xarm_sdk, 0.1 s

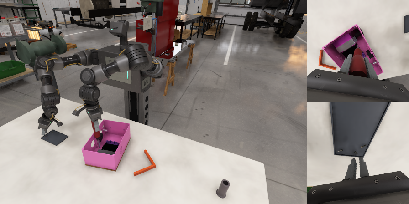R 604 -284 41, 20 -37 -91, 89 46 0, 11. L 554 138 219, 0 1 -100, -50 -87 -1, 35. Base. Camera 1080 709 838, -78 -35 -53, -43 90 4
right.set_servo_cartesian([604.1, -283.8, 40.6, 179.7, 24.9, 117.5])
right.set_gripper_position(85)
left.set_servo_cartesian([553.9, 137.6, 219.4, -179.2, 0.2, -30.0])
left.set_gripper_position(268)
base.move(0.0, 0.0, 0.0)

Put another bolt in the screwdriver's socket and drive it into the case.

right.set_servo_cartesian([603.4, -283.0, 39.0, 179.7, 24.9, 117.4])
left.set_servo_cartesian([553.8, 137.3, 219.5, -179.2, 0.2, -30.0])
left.set_gripper_position(171)
